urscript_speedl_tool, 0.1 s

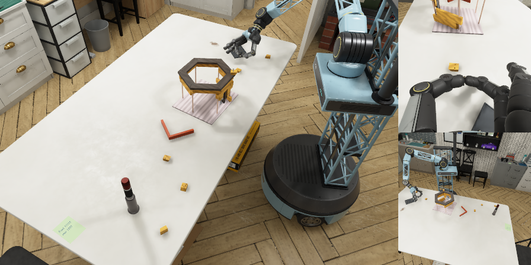R 255 1085 1649, -52 61 -60, -78 -6 62, 0, tips 0 -12 158, 30 100 174, 0 10 160, -30 100 174. Base. Camera 1154, 0 73 68, 100 0 0

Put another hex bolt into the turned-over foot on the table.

speedl(in_tool([0.024, -0.053, 0.076, 0.00, 0.71, -0.02]), a=5)
rq_move(255)
set_thumb([0.000, 0.000, 0.000])
set_index([0.000, 0.000, 0.000])
set_middle([0.000, 0.000, 0.000])
set_ring([0.000, 0.000, 0.000])
set_base([0.000, 0.000, 0.00])
